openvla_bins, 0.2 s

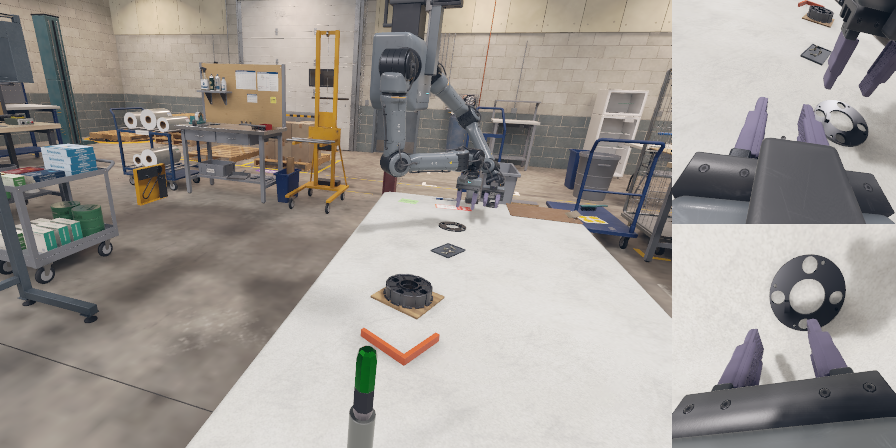R 558 -81 1583, -4 94 34, -89 -19 41, 50. L 683 -91 1623, -41 54 -73, -91 -17 39, 37. Base. Camera 549, 4 -94 -34

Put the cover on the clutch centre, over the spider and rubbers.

128 130 132 126 149 136 137 128 128 128 128 128 128 99 128 128 128
